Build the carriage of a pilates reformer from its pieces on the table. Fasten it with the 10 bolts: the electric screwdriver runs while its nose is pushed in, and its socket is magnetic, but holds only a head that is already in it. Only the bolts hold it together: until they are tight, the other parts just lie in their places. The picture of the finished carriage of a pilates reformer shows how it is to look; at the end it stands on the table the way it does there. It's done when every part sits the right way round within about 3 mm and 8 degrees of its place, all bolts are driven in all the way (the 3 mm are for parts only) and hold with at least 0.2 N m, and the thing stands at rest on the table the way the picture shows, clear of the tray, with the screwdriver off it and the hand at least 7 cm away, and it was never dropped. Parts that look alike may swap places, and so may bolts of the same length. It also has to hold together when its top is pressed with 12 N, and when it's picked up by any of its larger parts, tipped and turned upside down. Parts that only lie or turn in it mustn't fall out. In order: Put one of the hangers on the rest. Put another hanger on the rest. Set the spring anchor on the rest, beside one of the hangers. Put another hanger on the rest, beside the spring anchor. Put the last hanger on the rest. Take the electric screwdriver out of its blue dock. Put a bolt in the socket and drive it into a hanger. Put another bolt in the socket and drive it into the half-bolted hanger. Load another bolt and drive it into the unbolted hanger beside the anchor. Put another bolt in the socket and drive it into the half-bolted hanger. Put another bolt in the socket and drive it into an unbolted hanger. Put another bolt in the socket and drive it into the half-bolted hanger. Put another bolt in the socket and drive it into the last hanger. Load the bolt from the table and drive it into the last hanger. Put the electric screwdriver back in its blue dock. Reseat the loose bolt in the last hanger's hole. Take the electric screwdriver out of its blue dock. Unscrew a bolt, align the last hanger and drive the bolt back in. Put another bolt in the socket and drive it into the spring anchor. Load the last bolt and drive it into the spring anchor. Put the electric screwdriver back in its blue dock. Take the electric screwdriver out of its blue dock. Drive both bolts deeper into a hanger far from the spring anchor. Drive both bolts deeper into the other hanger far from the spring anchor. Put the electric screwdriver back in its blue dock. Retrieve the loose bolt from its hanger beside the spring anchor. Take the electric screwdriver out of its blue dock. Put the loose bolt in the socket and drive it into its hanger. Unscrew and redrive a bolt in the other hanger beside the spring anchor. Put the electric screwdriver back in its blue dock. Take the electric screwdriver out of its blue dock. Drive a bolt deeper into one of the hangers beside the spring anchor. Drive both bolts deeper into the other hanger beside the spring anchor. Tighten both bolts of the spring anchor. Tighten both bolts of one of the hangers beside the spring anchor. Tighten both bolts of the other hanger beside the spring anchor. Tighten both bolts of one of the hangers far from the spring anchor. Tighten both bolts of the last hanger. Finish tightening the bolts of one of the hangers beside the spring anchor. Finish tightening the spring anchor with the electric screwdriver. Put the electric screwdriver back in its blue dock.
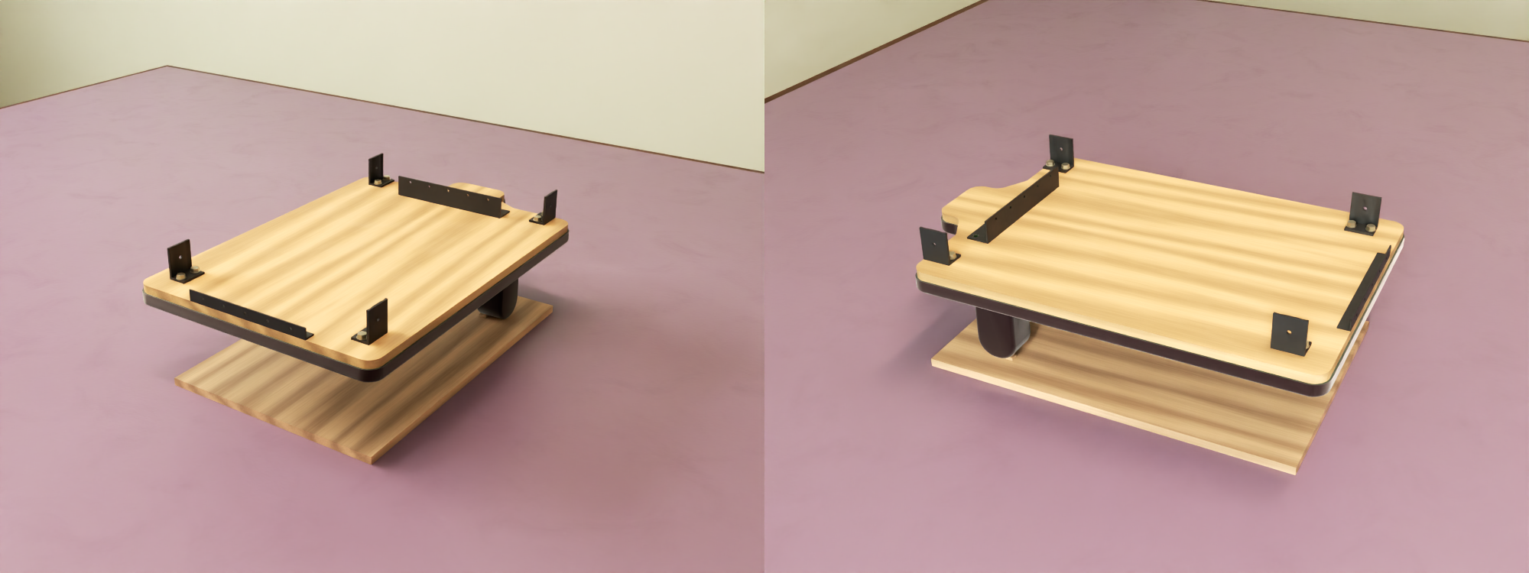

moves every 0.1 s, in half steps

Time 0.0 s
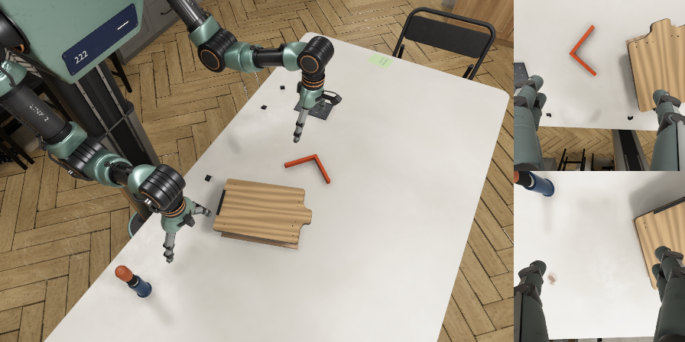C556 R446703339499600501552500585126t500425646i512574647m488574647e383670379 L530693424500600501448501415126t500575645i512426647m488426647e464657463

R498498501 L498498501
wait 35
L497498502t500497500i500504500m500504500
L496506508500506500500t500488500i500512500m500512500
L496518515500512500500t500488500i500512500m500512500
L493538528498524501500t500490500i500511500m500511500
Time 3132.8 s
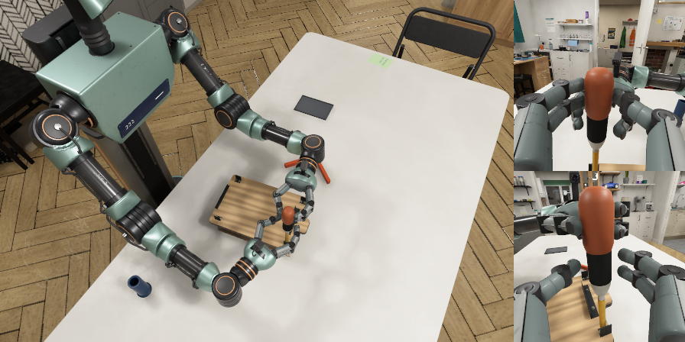C556 R511719351566501575575498434044t500469645i512530647m488530647e407713354 L513707354464498407407501536028t500522644i512477646m488477646e469711455

R509502498502500499500 L510504497
R504500499
R500500500 L498498501
R497502502 L497498502
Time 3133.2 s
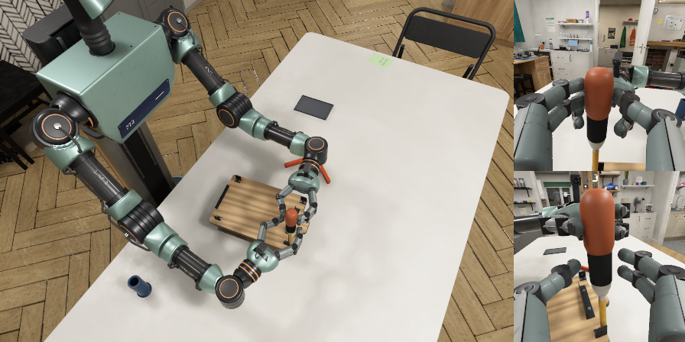C556 R512720350566500575575498434044t500469645i512530647m488530647e409712353 L514708353464498407407501536028t500522644i512477646m488477646e471710454

R497504502 L497500502
R497504502 L497502502
R498502501t500504500i500495500m500495500 L497504502
R497500502
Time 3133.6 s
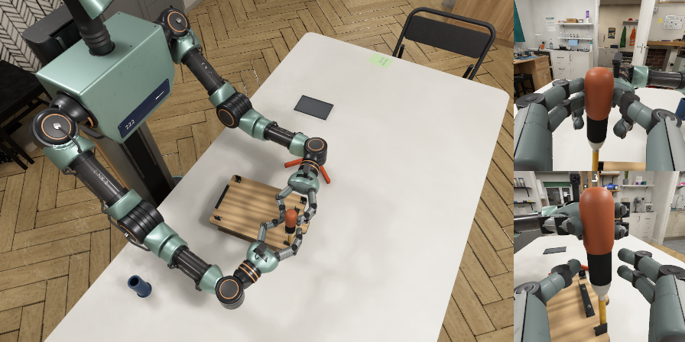C556 R512721350566501575575499434043t500469645i512529647m488529647e409711353 L514709353464498407407501536028t500522644i512477646m488477646e471710454

R497500502t500504500i500495500m500495500 L498502504
Rt500504500i500495500m500495500
Rt500504500i500495500m500495500
Rt500504500i500495500m500495500
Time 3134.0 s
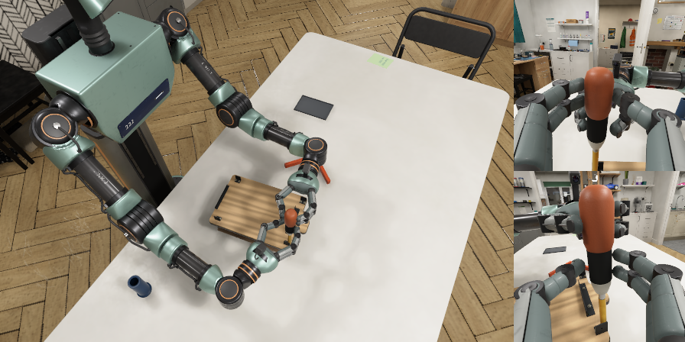C556 R512721350566501575575498434031t500475645i512523647m488523647e409711353 L514709353464497407407502536028t500522644i512477646m488477646e471710455

Rt500504500i500495500m500498500
Rt500504501i500501500m500501500
Rt500504501i500501500m500501500
Rt500508497i500492497m500492497
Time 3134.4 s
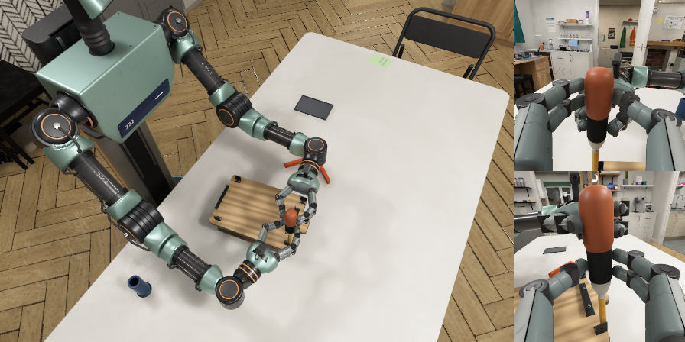C556 R512721350566501575575498434028t500478646i512523647m488523647e409711353 L514709353464497407407502536028t500522644i512477646m488477646e471710455

Rt500520491i500480493m500480493
Rt500530483i500472488m500472488
Rt500530483i500472488m500473488
Rt500531483i500472488m500473488
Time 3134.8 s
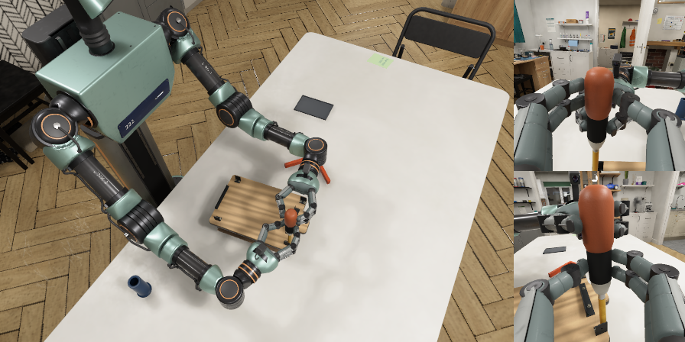C556 R512721350566501575575498434023t500481645i512520646m488520646e409711353 L514709353464497407407502536028t500522645i512477646m488477646e471710455

hold
hold
hold
hold
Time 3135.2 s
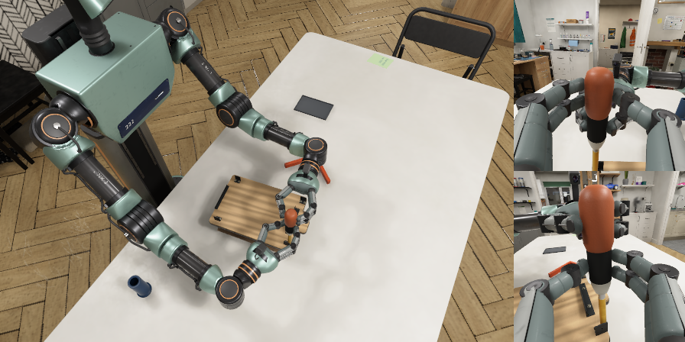C556 R512721350566501575575498434023t500481645i512520646m488520646e409711353 L514709353464497407407502536028t500522645i512477646m488477646e471710455

hold
hold
hold
hold
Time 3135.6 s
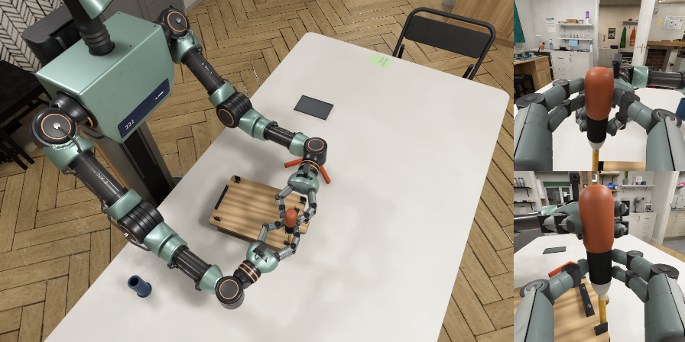C556 R512721350566501575575498434023t500481645i512520646m488520646e409711353 L514709353464497407407502536028t500522645i512477646m488477646e471710455

hold
hold
hold
hold
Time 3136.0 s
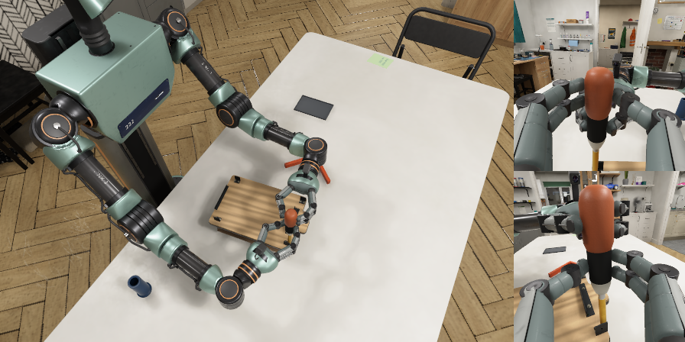C556 R512721350566501575575498434023t500481645i512520646m488520646e409711353 L514709353464497407407502536028t500522645i512477646m488477646e471710455

hold
hold
hold
hold
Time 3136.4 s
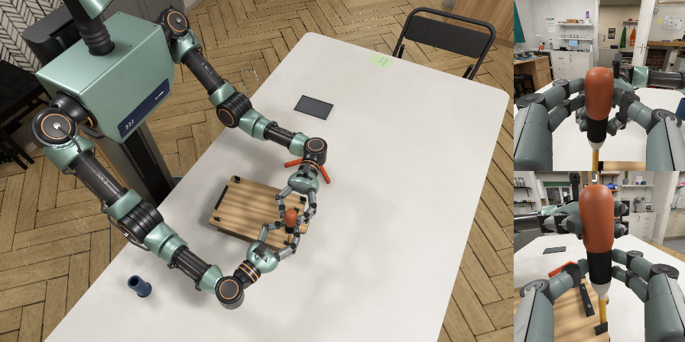C556 R512721350566501575575498434023t500481645i512520646m488520646e409711353 L514709353464497407407502536028t500522645i512477646m488477646e471710455

Rm500473489
hold
hold
hold
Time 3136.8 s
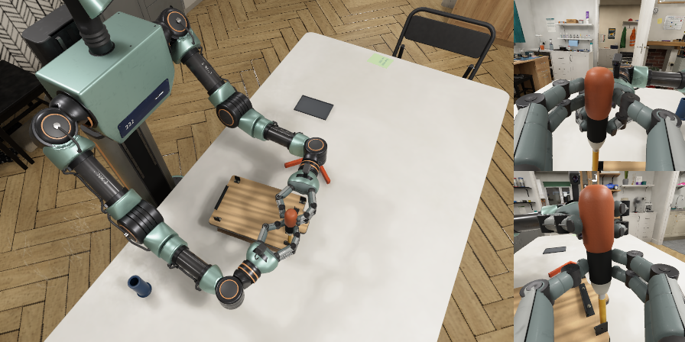C556 R512721350566501575575498434023t500481645i512520646m488520646e409711353 L514709353464497407407502536028t500522645i512477646m488477646e471710455

hold
hold
hold
hold
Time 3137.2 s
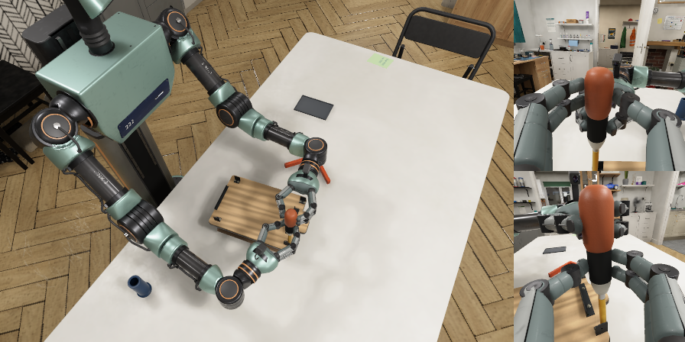C556 R512721350566501575575498434023t500481645i512520646m488520646e409711353 L514709353464497407407502536028t500522645i512477646m488477646e471710455

hold
hold
hold
hold
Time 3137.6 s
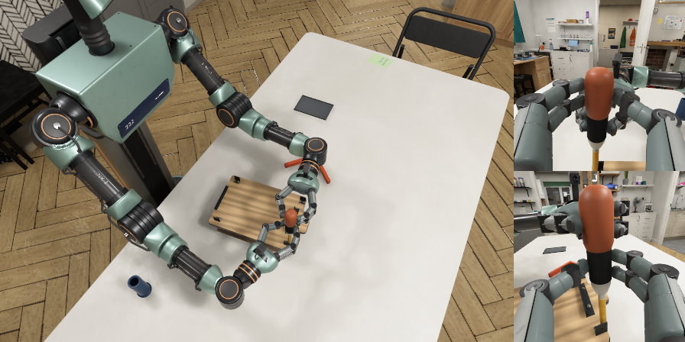C556 R512721350566501575575498434023t500481645i512520646m488520646e409711353 L514709353464497407407502536028t500522645i512477646m488477646e471710455

hold
hold
hold
hold
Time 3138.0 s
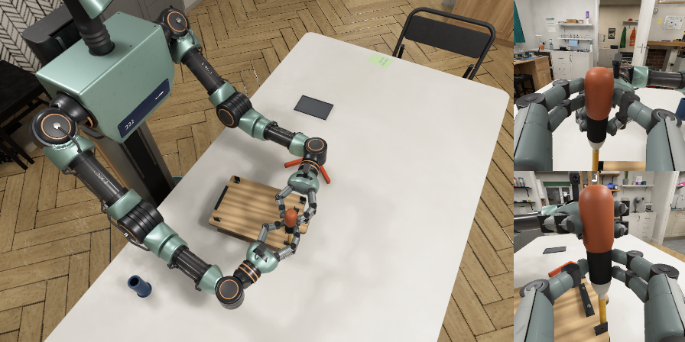C556 R512721350566501575575498434023t500481645i512520646m488520646e409711353 L514709353464497407407502536028t500522645i512477646m488477646e471710455

hold
hold
hold
hold
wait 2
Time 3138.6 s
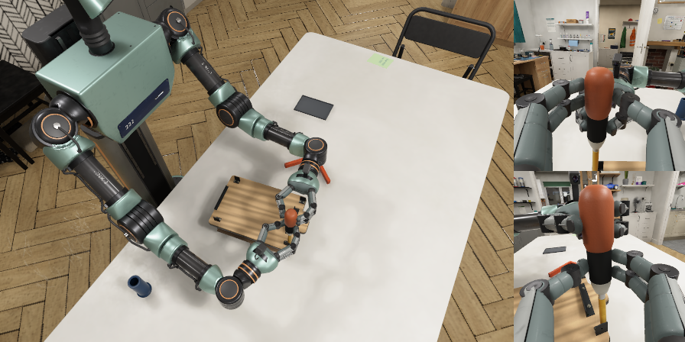C556 R512721350566501575575498434023t500481645i512520646m488520646e409711353 L514709353464497407407502536028t500522645i512477646m488477646e471710455

hold
hold
hold
hold
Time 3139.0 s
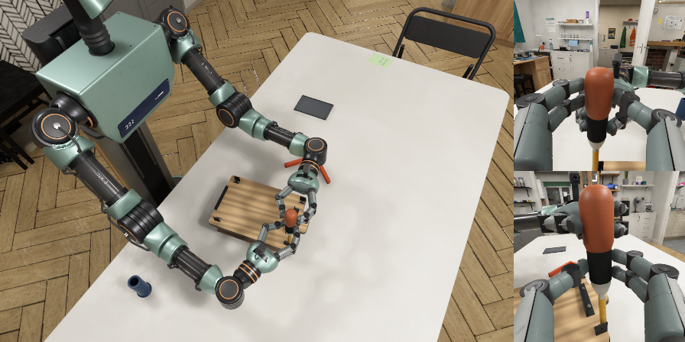C556 R512721350566501575575498434023t500481645i512520646m488520646e409711353 L514709353464497407407502536028t500522645i512477646m488477646e471710455

hold
hold
hold
hold
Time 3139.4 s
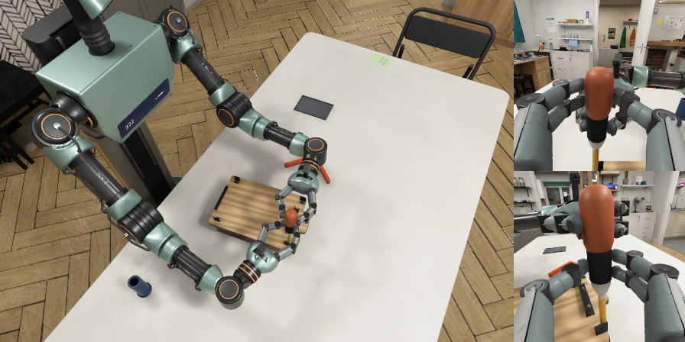C556 R512721350566501575575498434023t500481645i512520646m488520646e409711353 L514709353464497407407502536028t500522645i512477646m488477646e471710455

hold
Li500526489
R500500503 L498504501
R498504504 L497508502
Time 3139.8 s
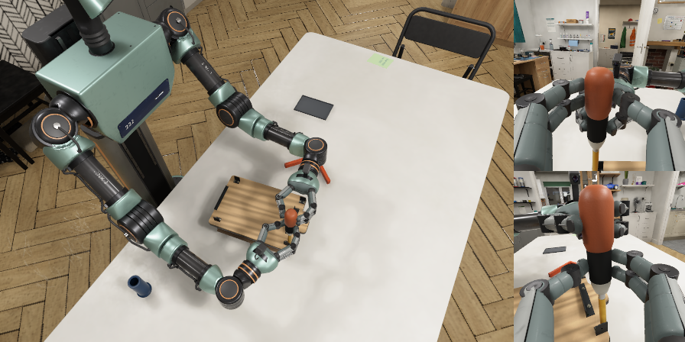C556 R512721350566501575575498434023t500481644i512520646m488520646e409711353 L514709353464497407407502536028t500522645i512477646m488477646e471710454

R498508504 L497512502m500524491
R498510504 L498514501
R500508503 L500512500i500525490
R500506503
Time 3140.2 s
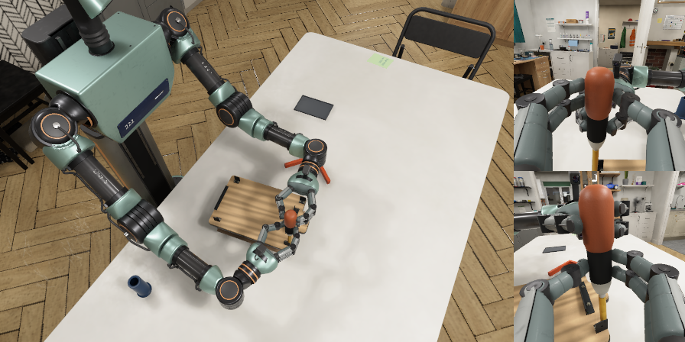C556 R512723350566500575575498434023t500481644i512520646m488521646e410711353 L514710353464497407407502536028t500522645i512477645m488477645e471709454

L498506501
hold
hold
Rm500472488
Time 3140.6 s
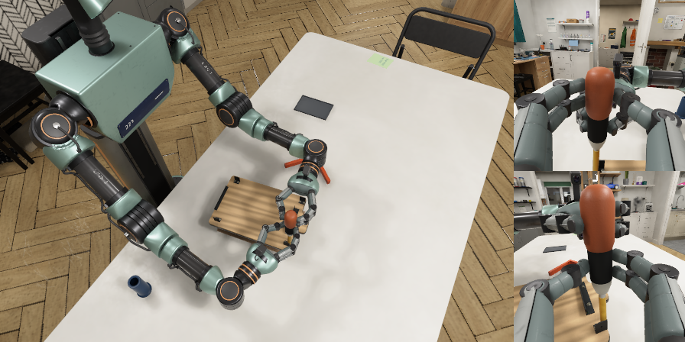C556 R512723350566500575575498434022t500482644i512521647m488521647e410711353 L514711353464497407407502536028t500523645i512478645m488478645e471709454

R501496504i500471487 L497500502t500468484m500523492
R501490504t500529485 L497494502
R500488503 L497492502
R500486503 L497490502
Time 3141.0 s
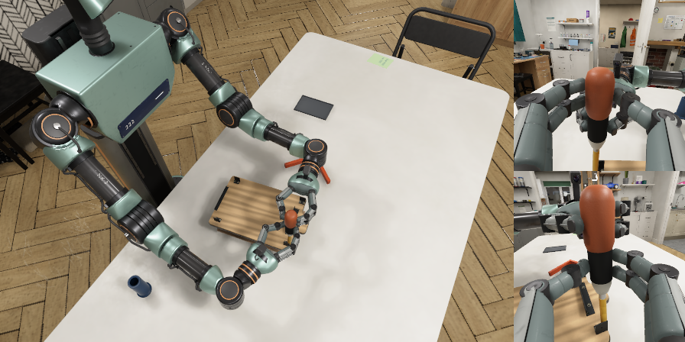C556 R512723350566501575575499434022t500482644i512521647m488521647e409712353 L515710353464498407407501536028t500523645i512478645m488478645e471710455

hold
hold
hold
hold
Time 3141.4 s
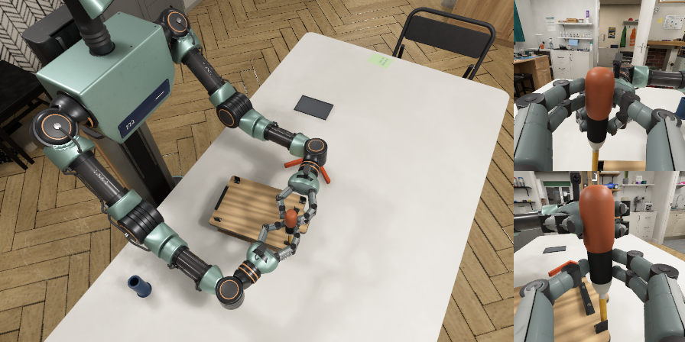C556 R512722350566501575575499434022t500481644i512521647m488521647e409712353 L514710353464498407407501536028t500522645i512478645m488478645e471710455

hold
hold
hold
Rt500528486i500472488m500473488
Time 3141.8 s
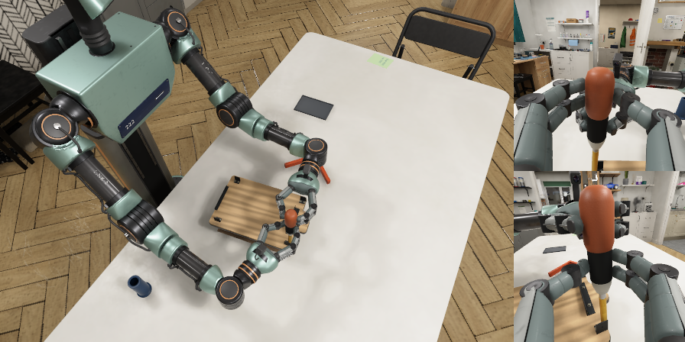C556 R512722350566501575575498434022t500481644i512521647m488521647e409712353 L514709353464498407407502536028t500522645i512478645m488478645e471710455

R501496504500496500500t500514495i500486496m500486496 L496498501500496500500
R500494503500488500500t500499500i500500501m500500501 L496498501500490500500
R500494503500488500500t500499500i500502500m500502500 L494496502498488501500
R499494506t500498500i500503500m500503500 L495496504
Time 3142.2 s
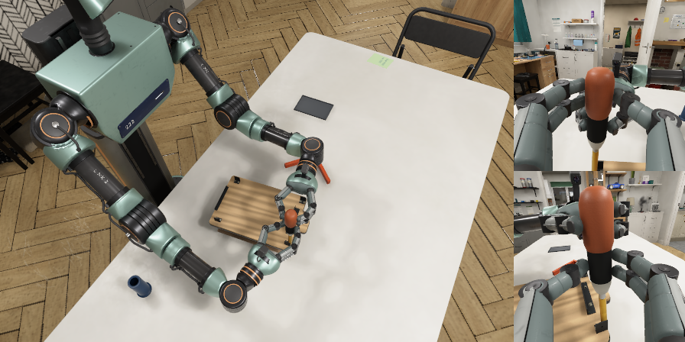C556 R512721350562501578578498438026t500479645i512522648m488522647e413707351 L514709353469497405405501531028t500522645i512478645m488478645e468713455

R499494506t500497499i500504499m500504499
R498494504t500492500i500508499m500508499 L497496502500500500500
Rt500490501i500506500m500506500 L497494502
R497498502t500493501i500504500m500504500
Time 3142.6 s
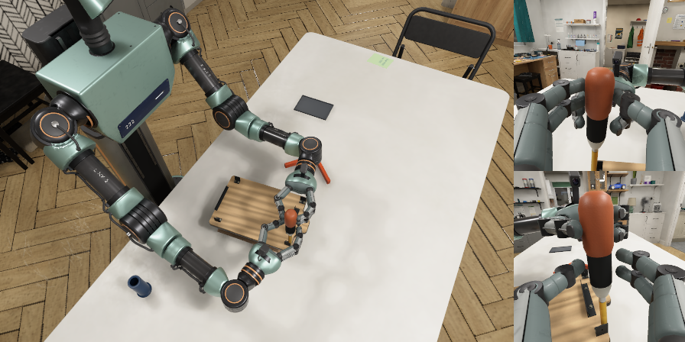C556 R513721350562501579579498438040t500472644i512529647m488529647e413706351 L514709353470498405405501530028t500522645i512478645m488477645e467714456

R497496502 L497492502
hold
R497494502 L497490502
R497494502 L498488501
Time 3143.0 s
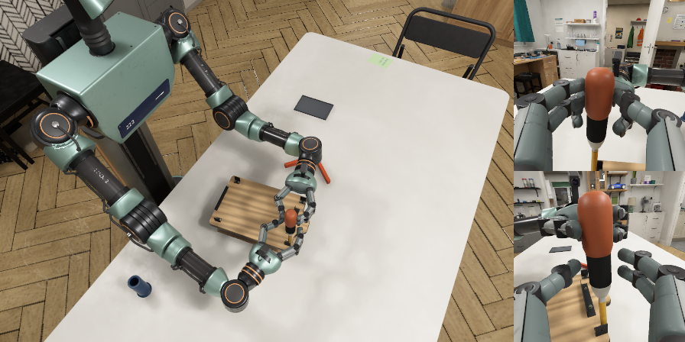C556 R513720350562501579579498438044t500469645i512530647m488530647e413706351 L514709353470498405405501530028t500522645i512478645m488477645e467714456

R497492502499502498500 L498486501500502500500
R497490502499504498500 L498490504500506500500
R495492504500508500500 L498490504500508500500
R495490504500508500500 L500490503500508500500
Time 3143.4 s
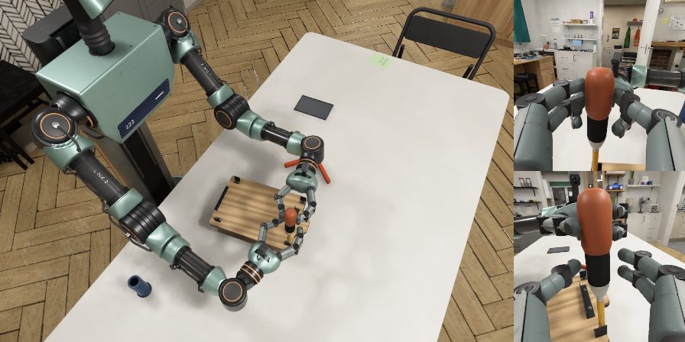C556 R513719350564501577577498436044t500469645i512530647m488530647e411709352 L514707353467497406406501533028t500522645i512478645m488478645e469712455

R495494504500506500500 L500492503500506500500
R497494502 Li500524491
hold
hold
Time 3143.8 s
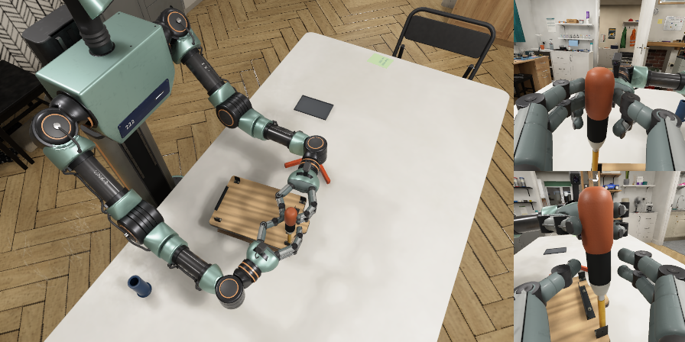C556 R512719350566501575575498434044t500469645i512530647m488530647e409711353 L514707353464498407407501536028t500522645i512478645m488478645e470710455

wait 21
Lt500468483
hold
hold
hold
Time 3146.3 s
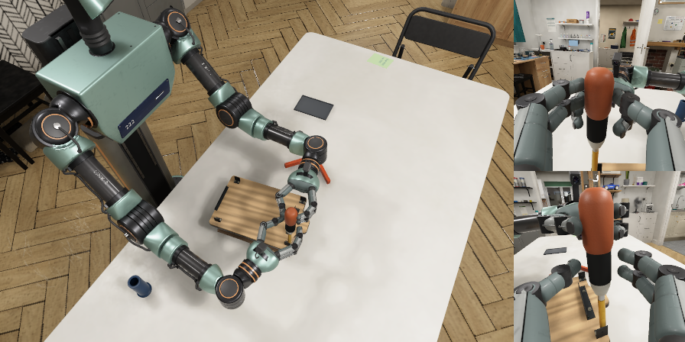C556 R512719350566501575575498434044t500469645i512530647m488530647e409711353 L514707353464498407407501536028t500522644i512477646m488477646e470710455

Lt500469484i500525490
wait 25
R492498506 L492498506
R487498510500502500500 L488498507
R483498510 L484500509
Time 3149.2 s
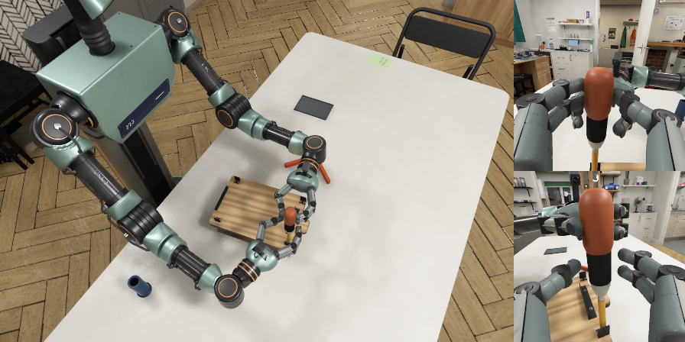C556 R512719351566501575575498434044t500469645i512530647m488530647e408713353 L513707354464498407407501536028t500522644i512477646m488477646e469711455

R483500507 L485498506
R488500504499500498500 L489502506
R494500502
R500502503 L498500501
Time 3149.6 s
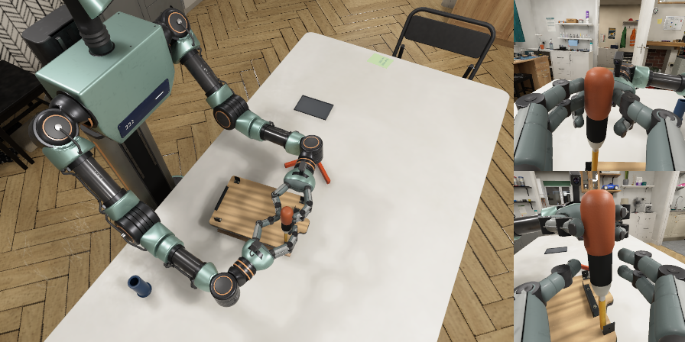C556 R509719351567501575575497433044t500469645i512530647m488530647e406715354 L512708354464498407407501536028t500522644i512477646m488477646e468713455

R500504503 L498502501
R498502504 L498502501
R497502502t500503501i500496500m500496500 L497502502
R497504502t500504501i500495500m500495500 L497500502
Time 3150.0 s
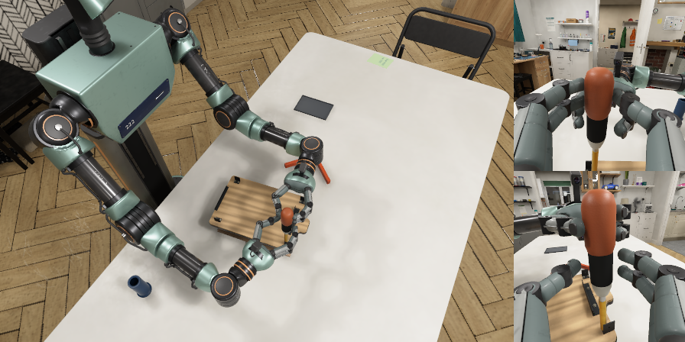C556 R510721351567501575575497434043t500469645i512529647m488530647e406715354 L512709354464497407407501536028t500522644i512477646m488477646e468713455

Rt500504500i500495500m500495500 L497502502
R500500503t500506500i500495500m500495500
Rt500506500i500495500m500495500
Rt500505500i500495500m500495500 L500502503
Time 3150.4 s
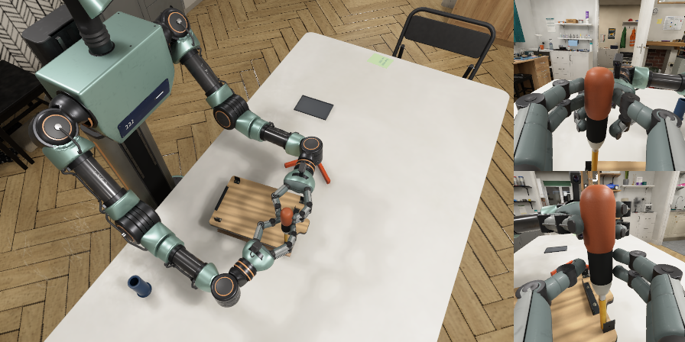C556 R510721352567501575575497434031t500476646i512523647m488523647e406715354 L511709354464497407407501536028t500522644i512477646m488477646e468713455

Rt500505500i500499500m500498500
Rt500506500m500500499
Rt500505498i500495498m500495498
Rt500517493i500484495m500484495
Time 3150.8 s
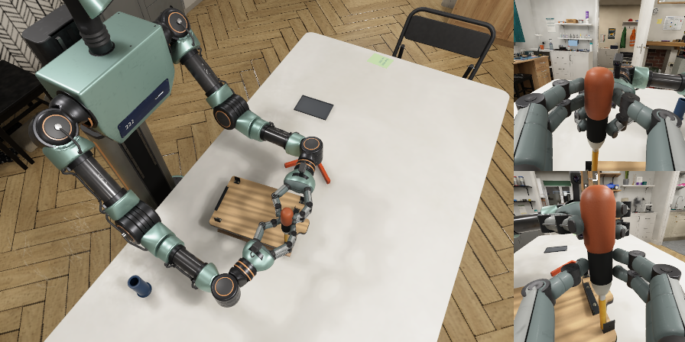C556 R510721352566501575575497434027t500480646i512523647m488523646e406715354 L512709354464497407407501536028t500522644i512477646m488477646e468713455

Rt500528485i500474490m500474491
Rt500532482i500472488m500472489
Rt500532482i500472488
hold
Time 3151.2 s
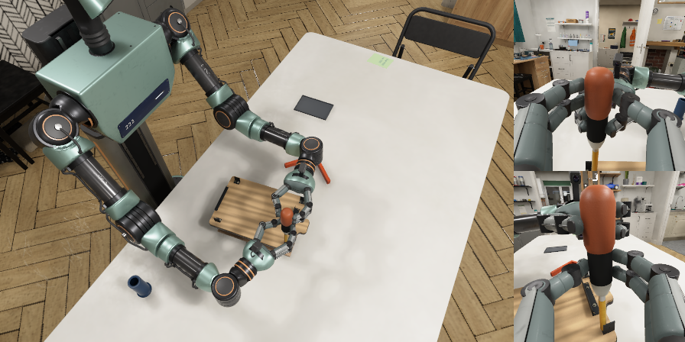C556 R510721352567501575575497433023t500481645i512521646m488521646e406715354 L512709354464497407407501536028t500522644i512477646m488477646e468713455

hold
hold
hold
hold
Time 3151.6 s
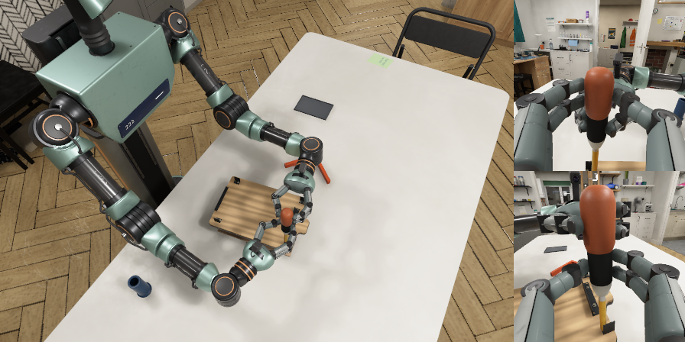C556 R510721352567501575575497433023t500481645i512521646m488521646e406715354 L512709354464497407407501536028t500522644i512477646m488477646e468713455

hold
hold
Rt500531483
hold
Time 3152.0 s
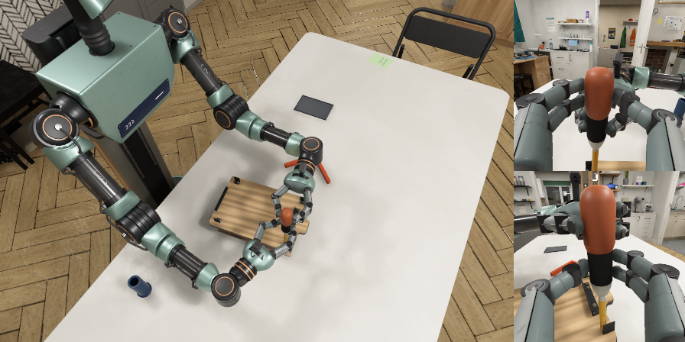C556 R510721352567501575575497433023t500481645i512521646m488521646e406715354 L512709354464497407407501536028t500522644i512477646m488477646e468713455

hold
hold
hold
hold
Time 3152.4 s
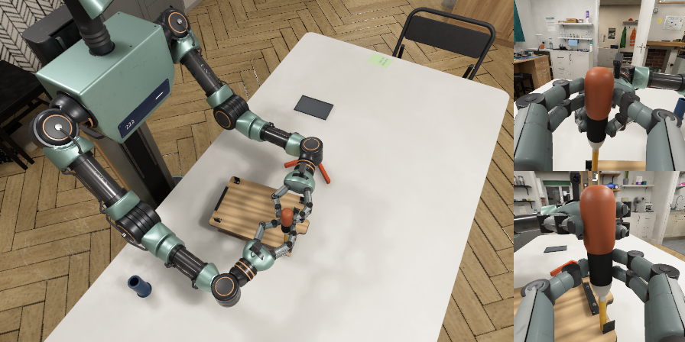C556 R510722352567501575575498433023t500481645i512521646m488521646e406715354 L512710354464497407407501536028t500522644i512477646m488477646e468713455

hold
hold
hold
hold
